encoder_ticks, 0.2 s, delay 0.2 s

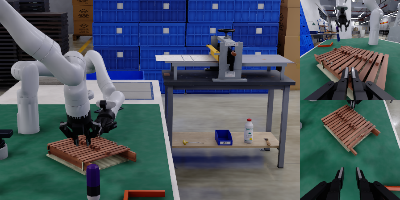R joints -63 37 -65 118 4 46 91, 389 -288 171, 0 50 -86, 100 0 0, 28. L joints -50 92 -58 107 -8 41 126, 407 118 70, -17 -97 -17, -98 17 -2, 6. Camera 585 -1731 669, 2 97 -24, 100 -2 0
1327,2469,1313,3395,2094,2568,3080,28,1480,3096,1393,3265,1956,2519,3485,6

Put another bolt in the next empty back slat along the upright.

1327,2469,1313,3395,2094,2568,3080,28,1480,3101,1396,3264,1958,2517,3488,0
